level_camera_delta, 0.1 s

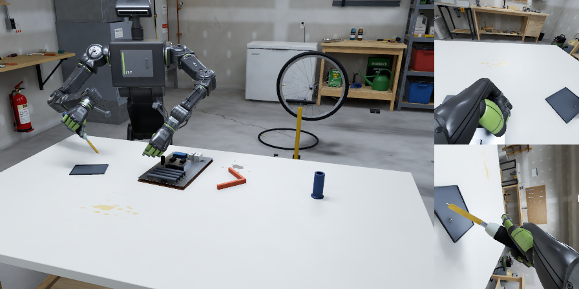R -657 566 1581, -62 73 -28, 24 -17 -96, 0, tips 65 96 78, 21 30 70, 5 29 61, -11 28 55, -27 37 70. L -302 618 1490, -62 77 15, 11 -10 99, 0, tips 21 -44 80, 17 -47 124, 6 -44 74, -10 -40 66, -22 -38 60. Base. Camera 1476, 0 36 93, 100 0 0

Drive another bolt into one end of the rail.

R506481511498490514501t499499502i500500497m500502498r500501498l500500497 L500500500t500500500i500500500m500500501r500500500l500500500 B500500500
